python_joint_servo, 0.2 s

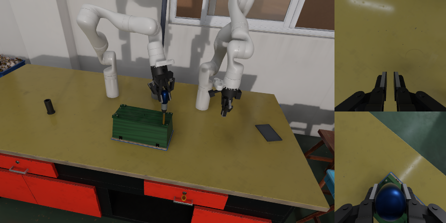R joints 14 45 -72 75 59 69 137, 490 129 307, 33 29 -90, 66 -75 0, 35. L joints -42 18 -36 103 12 62 82, 432 422 232, 0 0 -100, -99 -17 0, 11. Camera 1310 262 809, -81 -11 -58, -17 98 5
right.servo_j([0.240, 0.778, -1.258, 1.314, 1.030, 1.203, 2.397])
right.gripper.move(0.035)
left.servo_j([-0.729, 0.322, -0.628, 1.802, 0.211, 1.086, 1.425])
left.gripper.move(0.011)

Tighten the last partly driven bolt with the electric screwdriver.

right.servo_j([0.236, 0.786, -1.256, 1.320, 1.029, 1.197, 2.396])
right.gripper.move(0.025)
